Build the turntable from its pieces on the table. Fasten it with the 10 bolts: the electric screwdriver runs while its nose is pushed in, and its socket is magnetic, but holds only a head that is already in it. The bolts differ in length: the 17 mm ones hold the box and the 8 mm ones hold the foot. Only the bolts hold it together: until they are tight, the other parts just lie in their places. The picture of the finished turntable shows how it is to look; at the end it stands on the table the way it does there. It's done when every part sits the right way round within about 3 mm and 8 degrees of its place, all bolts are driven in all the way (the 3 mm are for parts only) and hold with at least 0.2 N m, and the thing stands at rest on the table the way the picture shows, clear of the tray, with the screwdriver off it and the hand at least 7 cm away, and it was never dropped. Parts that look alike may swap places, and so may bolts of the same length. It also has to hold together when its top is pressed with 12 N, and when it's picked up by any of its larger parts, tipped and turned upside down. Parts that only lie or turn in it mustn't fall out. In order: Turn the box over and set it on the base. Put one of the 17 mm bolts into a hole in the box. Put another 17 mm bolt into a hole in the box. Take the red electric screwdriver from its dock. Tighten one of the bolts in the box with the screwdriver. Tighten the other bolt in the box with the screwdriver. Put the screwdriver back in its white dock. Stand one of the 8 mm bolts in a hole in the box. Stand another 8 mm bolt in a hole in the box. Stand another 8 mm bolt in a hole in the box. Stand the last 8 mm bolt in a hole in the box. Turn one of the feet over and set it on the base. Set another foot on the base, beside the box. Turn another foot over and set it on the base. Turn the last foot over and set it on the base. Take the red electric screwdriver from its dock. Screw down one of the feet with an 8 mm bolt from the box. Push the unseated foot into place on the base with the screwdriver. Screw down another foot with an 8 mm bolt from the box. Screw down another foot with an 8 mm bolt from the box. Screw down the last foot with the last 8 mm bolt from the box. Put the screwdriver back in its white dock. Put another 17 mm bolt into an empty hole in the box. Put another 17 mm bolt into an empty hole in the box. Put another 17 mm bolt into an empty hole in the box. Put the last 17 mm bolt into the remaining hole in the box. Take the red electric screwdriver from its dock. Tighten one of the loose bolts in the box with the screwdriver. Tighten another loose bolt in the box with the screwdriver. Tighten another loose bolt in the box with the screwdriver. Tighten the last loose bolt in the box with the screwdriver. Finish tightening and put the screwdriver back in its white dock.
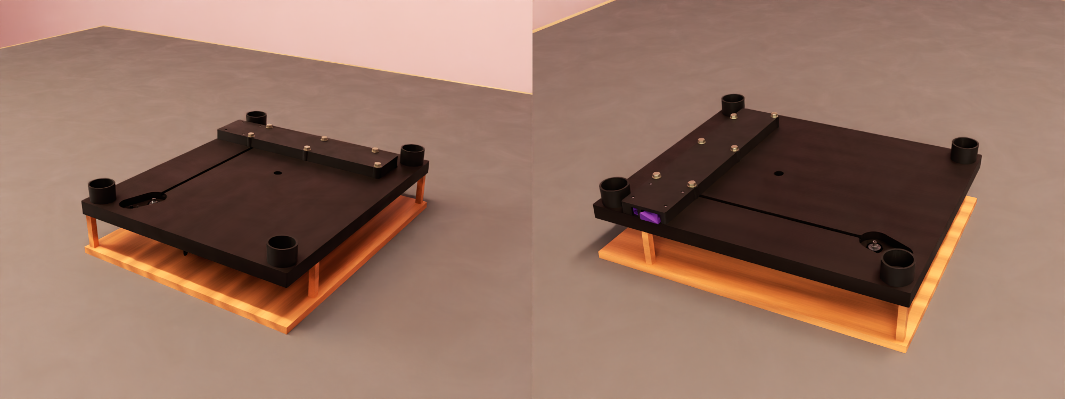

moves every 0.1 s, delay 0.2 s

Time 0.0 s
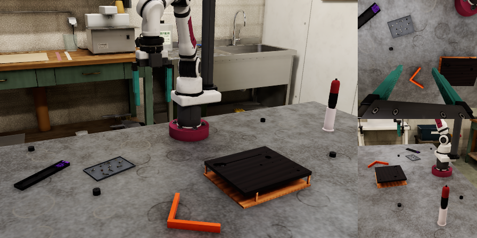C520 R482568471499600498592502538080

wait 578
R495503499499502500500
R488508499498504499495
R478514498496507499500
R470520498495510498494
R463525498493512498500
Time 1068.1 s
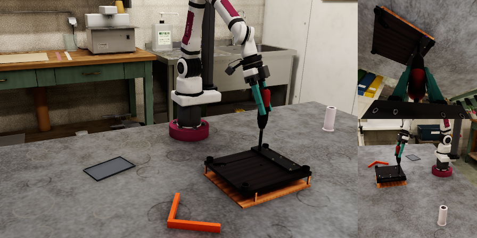C520 R571583494529592474564501577034

hold
hold
hold
hold
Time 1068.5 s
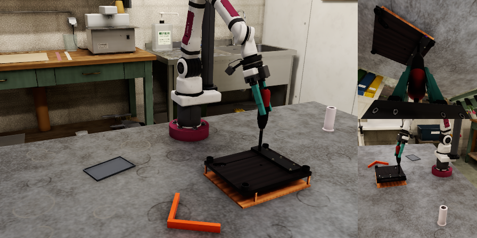C520 R571583494529592474564501577034

hold
hold
hold
hold
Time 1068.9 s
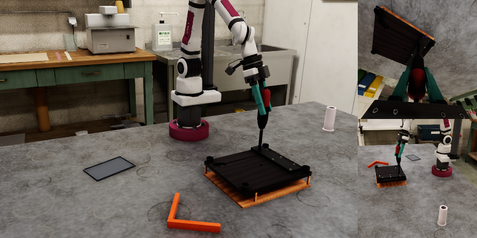C520 R571583494529592474564502577034

hold
hold
hold
hold
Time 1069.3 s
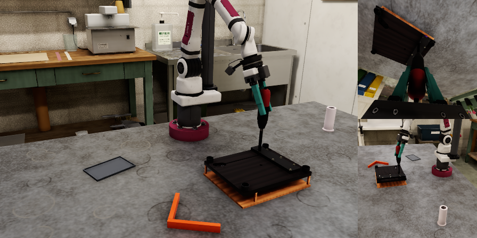C520 R571583494529592474564502577034

hold
hold
hold
hold
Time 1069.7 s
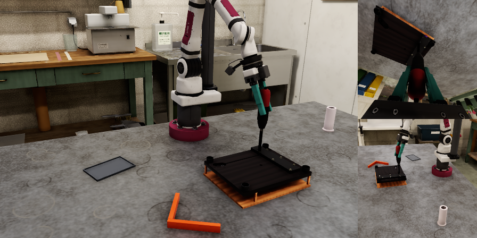C520 R571583494529592474564502577034

hold
hold
hold
hold
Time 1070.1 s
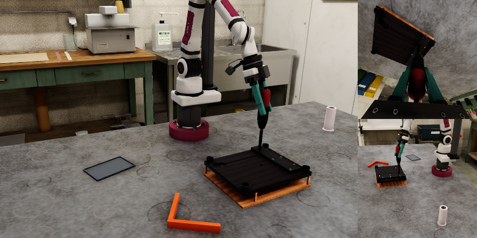C520 R571583494529592474564502577034

hold
hold
hold
hold
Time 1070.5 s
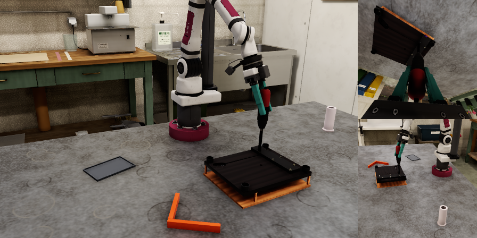C520 R571583494529592474564502577034

hold
R500503500500499501500
R500502500
R500500500500498500500
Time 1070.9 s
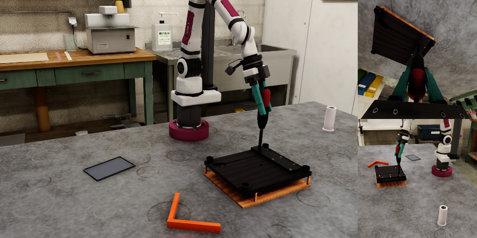C520 R571583494529592474564502577034

R500499500500497500500
R500498500
R500498500500499500500
R500497500
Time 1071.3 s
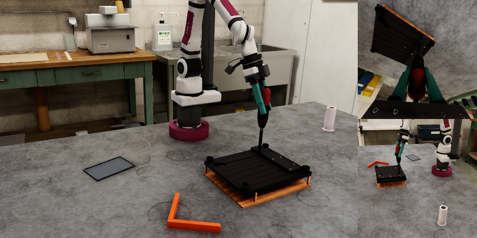C520 R571582494530592475561502579034

hold
R500496500
hold
R499496500
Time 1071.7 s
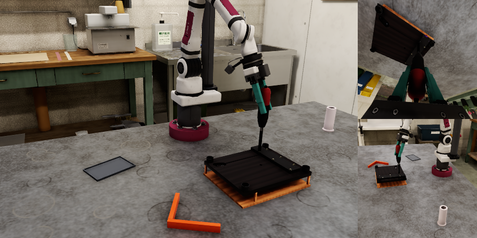C520 R571582494530592475561502579034

hold
hold
hold
hold
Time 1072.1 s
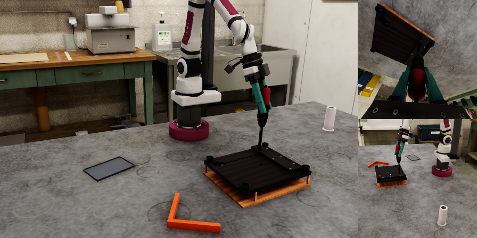C520 R571582494530592476561501579034

hold
hold
hold
hold
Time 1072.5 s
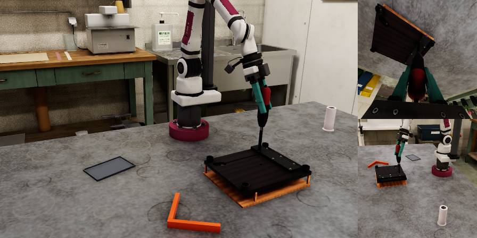C520 R571582494530592476561501579034

hold
hold
hold
hold
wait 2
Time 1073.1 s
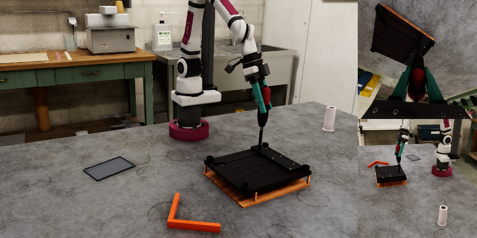C520 R571582494530592476561501579034

hold
hold
hold
hold
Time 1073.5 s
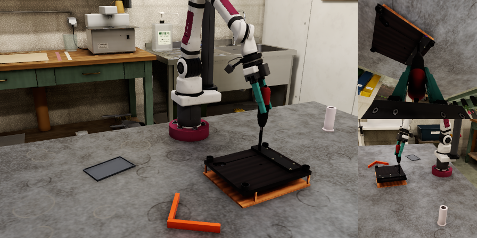C520 R571582494530592476561501579034

hold
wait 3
R500498500
hold
R500499500
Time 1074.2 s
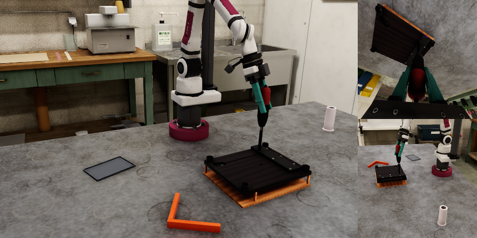C520 R571582494530592476561501579034

R499500500
R499502500
R500502500
hold
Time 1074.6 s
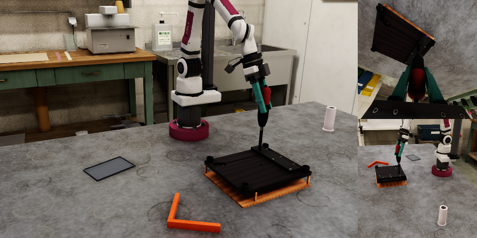C520 R571582494530592475561502579034

R500502501
R500503500
R500503500
hold
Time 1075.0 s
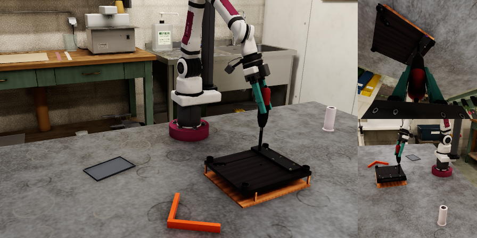C520 R571582494530592475561502579034

hold
hold
hold
hold
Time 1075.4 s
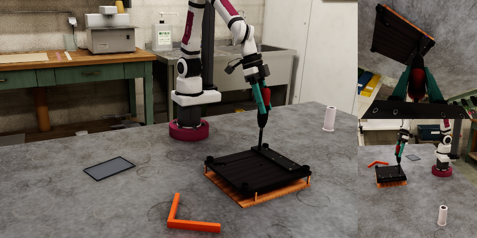C520 R571582494530592476561501579034

hold
hold
hold
hold
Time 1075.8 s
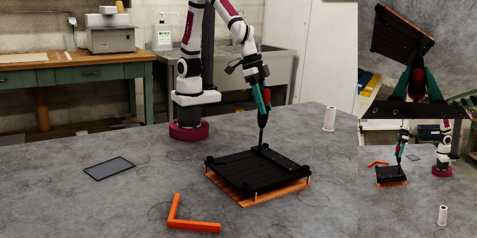C520 R571583494530592476561501579034

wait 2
R500500500499499501500
R500500500499498501500
R499499499500497501500
R499498499
R500497500499499501500
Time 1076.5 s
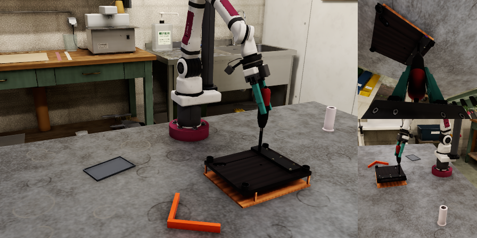C520 R571582494530592476560502580034

R500495500
hold
R499497500
hold
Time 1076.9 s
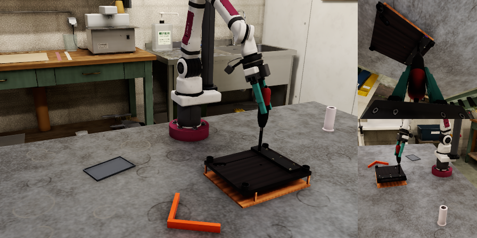C520 R571582494530592477558502582034

hold
hold
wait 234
R501499501
R501500502
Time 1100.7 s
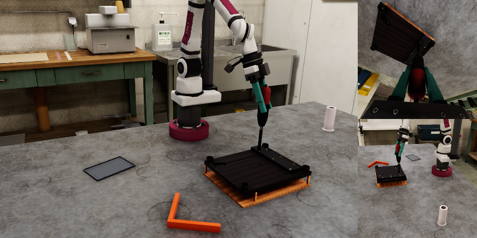C520 R571581494530592476558502582034

hold
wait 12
R500500500
R500501500
R500501500
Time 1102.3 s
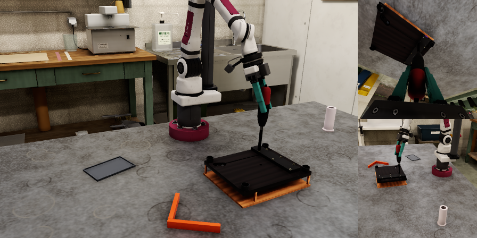C520 R571581495530592476558502582034

R499501500
R499501500
R500501500
R500501500
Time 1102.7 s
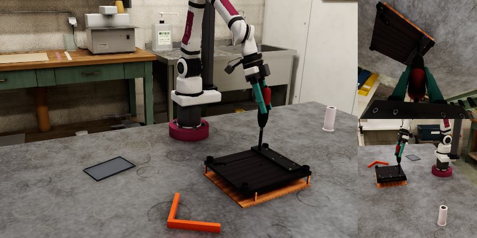C520 R571582495531592476558502582034

hold
R499502501
R500503500
R500503500
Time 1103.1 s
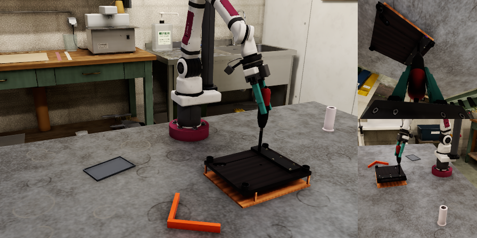C520 R571582495531592476558502582034

hold
hold
hold
R500503500
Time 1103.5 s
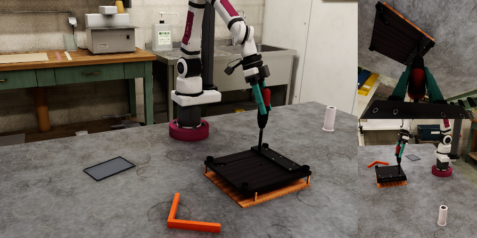C520 R571583495531592476557502582034

hold
hold
hold
hold
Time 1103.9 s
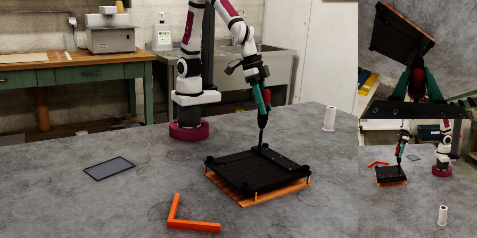C520 R571583495530592476558502582034

hold
R500503500
hold
hold
hold
hold
R500503500
hold
hold
hold
hold
hold
R500503500
R500504500
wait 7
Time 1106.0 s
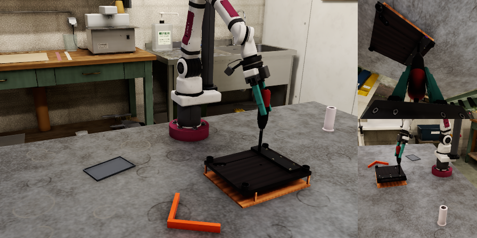C520 R571583495530592476558502582034

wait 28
R500502501500499501500
R500501501500498501500
R500500500500497500500
R500499500500496500500
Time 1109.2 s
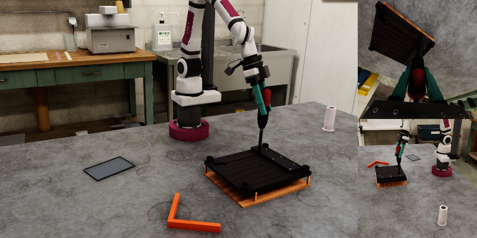C520 R571583495530592476557503582034

R500498500
R500497500500498501500
R500496500
R499496500
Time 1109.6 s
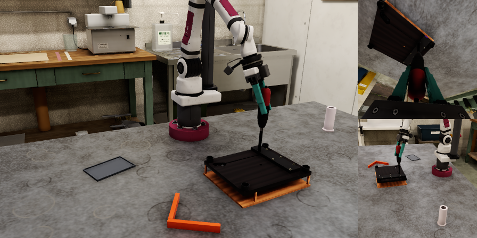C520 R571583495531592478553502584034

R500496500
hold
R500498500500500499500
hold
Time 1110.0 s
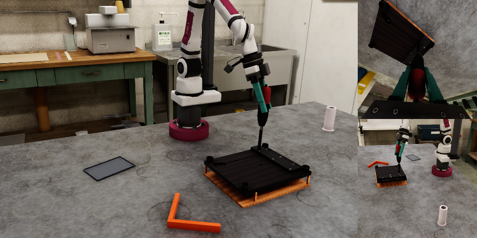C520 R571581495531593478553503585034

hold
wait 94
R500497500
R500494500
R501490498500498500500
